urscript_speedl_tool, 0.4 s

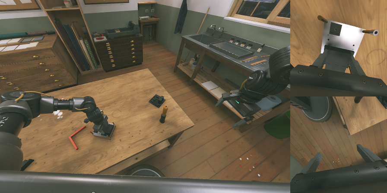R 411 426 258, 0 100 0, -20 0 98, 110. L -311 726 313, 0 100 0, 19 0 98, 63. Base. Camera 797, 0 75 66, 100 0 0

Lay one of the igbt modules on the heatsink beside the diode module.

speedl(in_tool([0.000, 0.000, 0.000, 0.00, 0.00, 0.00]), a=5) # right
rq_move(0) # right
speedl(in_tool([0.000, -0.001, 0.009, 0.00, 0.00, 0.00]), a=5) # left
rq_move(131) # left
set_base([0.000, 0.000, 0.000])
